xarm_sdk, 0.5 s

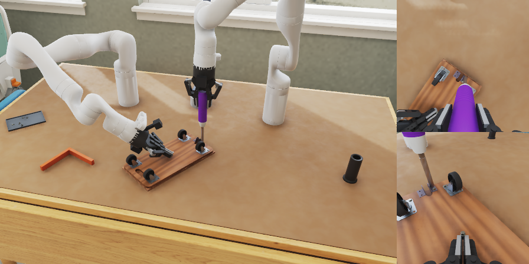R 431 -37 40, -26 72 -65, 94 34 0, 2. L 311 70 200, 2 -3 -100, -1 100 -3, 36. Camera 1430 303 868, -80 -18 -57, -22 98 0
right.set_servo_cartesian([430.5, -37.1, 40.1, 179.7, -49.8, 110.3])
right.set_gripper_position(16)
left.set_servo_cartesian([311.1, 70.5, 200.3, -178.2, 0.9, -179.2])
left.set_gripper_position(355)

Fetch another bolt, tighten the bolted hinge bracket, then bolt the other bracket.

right.set_servo_cartesian([430.5, -37.1, 36.2, 179.7, -49.7, 110.3])
right.set_gripper_position(0)
left.set_servo_cartesian([311.0, 70.4, 198.7, -178.0, 1.1, -179.8])
left.set_gripper_position(266)
